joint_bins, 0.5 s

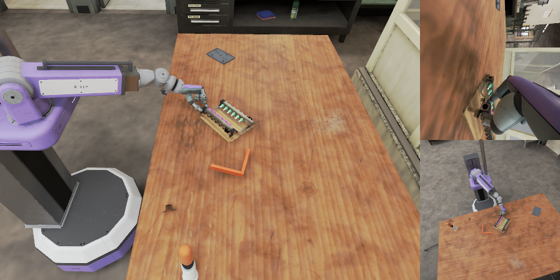R joints -26 74 35 -55 -30 7, 674 195 813, 52 -54 -66, 74 67 3, 2, tips 15 32 122, 16 65 123, 7 33 70, -8 28 64, -17 31 56. Torso joints 598. Base. Camera 723 -740 1655, -1 66 -75, 100 2 0

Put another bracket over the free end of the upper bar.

127 133 126 131 124 122 27 129 123 128 128 133 128 128 129 131 128 128 132 128 128 131 128 128 128 128
